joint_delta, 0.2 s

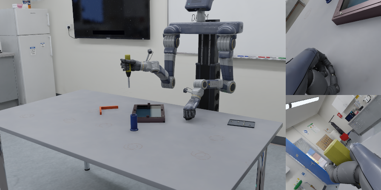R joints -10 16 -1 101 105 49 -35, 604 -257 346, 100 1 4, 1 -99 15, 0, tips 36 63 103, 20 35 71, 5 34 71, -9 29 68, -21 28 67. L joints -1 -5 -13 102 -9 -62 3, 434 135 -3, 0 10 -99, -99 17 2, 0, tips 17 -38 106, 19 -55 108, 6 -44 74, -10 -40 66, -22 -39 60. Torso joints 586. Base. Camera 1998 937 602, -78 -58 -24, -59 81 -2

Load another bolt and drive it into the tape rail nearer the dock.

R499501500503507503490500t498511493i502509482m501510484r499513483l498512477 L500499500499500501500501t500502499i500501499m500500500r500500500l500500500
